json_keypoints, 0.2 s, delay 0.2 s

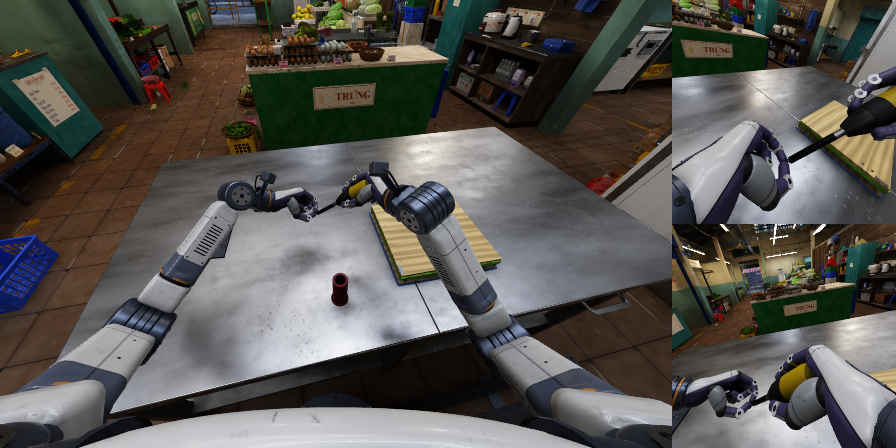R 556 -29 227, 26 69 -67, 96 -23 13, 27, tips 16 24 124, 25 65 125, 6 67 125, -10 43 56, -22 42 51. L 584 58 127, -24 -71 -66, -96 29 4, 0, tips 18 -40 106, 19 -53 107, 7 -45 64, -10 -42 58, -22 -41 52. Base. Head 0 48. Camera 129 0 598, 67 0 -74, 0 -100 0
{"right": {"points": [525.3, -112.1, 307.5, 533.3, -23.6, 223.5, 578.6, -34.2, 229.8], "thumb": [16.1, 23.9, 124.1], "index": [24.5, 65.2, 125.2], "middle": [6.3, 66.5, 125.3], "ring": [-10.1, 43.4, 55.8], "little": [-21.6, 41.6, 51.0]}, "left": {"points": [613.7, 142.8, 206.3, 574.9, 60.7, 127.2, 594.0, 54.8, 126.4], "thumb": [17.7, -40.4, 106.0], "index": [19.2, -53.4, 107.3], "middle": [6.6, -44.9, 64.1], "ring": [-9.9, -42.1, 57.5], "little": [-21.5, -41.3, 52.1]}, "base": [0.0, 0.0, 0.000], "head": [0.001, 0.837]}

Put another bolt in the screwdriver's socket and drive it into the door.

{"right": {"points": [525.1, -112.1, 308.1, 541.0, -25.6, 224.9, 571.6, -32.8, 229.3], "thumb": [19.1, 54.0, 113.3], "index": [22.4, 53.4, 121.4], "middle": [6.5, 53.4, 119.4], "ring": [-10.2, 43.6, 55.6], "little": [-20.9, 40.8, 51.8]}, "left": {"points": [617.0, 138.0, 208.3, 578.1, 55.9, 129.3, 597.2, 50.0, 128.6], "thumb": [17.7, -43.2, 104.3], "index": [20.0, -49.4, 104.5], "middle": [6.6, -45.0, 64.0], "ring": [-10.1, -42.3, 57.4], "little": [-20.9, -40.8, 52.7]}, "base": [0.0, 0.1, 0.000]}
